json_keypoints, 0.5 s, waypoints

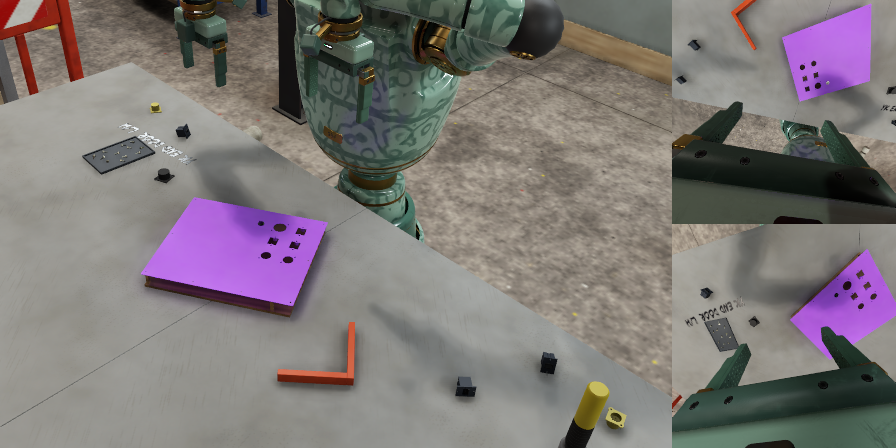R 387 -146 318, 0 0 -100, 1 100 0, 99. L 381 224 400, 0 0 -100, 0 -100 0, 110. Base. Camera 1137 946 972, -57 -53 -63, -71 71 4
{"right": {"points": [387.6, -146.1, 438.1, 386.8, -205.9, 318.2, 387.6, -86.9, 318.0]}, "left": {"points": [381.3, 224.1, 519.6, 381.5, 159.2, 399.5, 381.2, 289.2, 399.7]}, "base": [0.0, 0.0, 0.000]}

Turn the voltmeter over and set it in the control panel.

{"right": {"points": [399.9, -189.4, 369.6, 393.6, -237.4, 249.5, 406.7, -141.3, 249.6]}, "left": {"points": [381.2, 223.7, 519.8, 381.4, 158.9, 399.7, 381.1, 288.9, 399.9]}}
